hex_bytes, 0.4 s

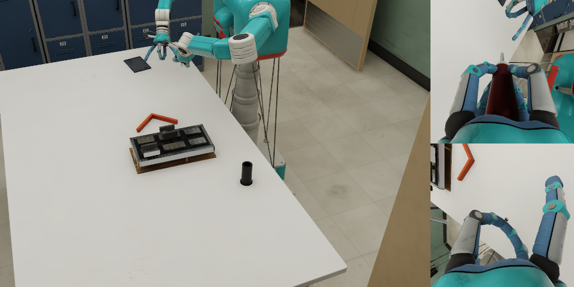R -252 1105 2094, -1 78 -63, 24 62 75, 0, tips 0 -5 111, 84 0 117, 0 4 111, -84 0 118. L -133 998 1904, -13 68 72, -37 -70 61, 26, tips 0 21 122, 20 0 122, 0 -19 122, -19 0 122. Base. Camera 1233, 0 61 79, 100 -1 0

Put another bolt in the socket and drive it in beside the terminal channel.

71878F85B8D27FD477FFF800800800800800800800800800800800800800800800800800800E8D800800800800800800800800800800800800800800800
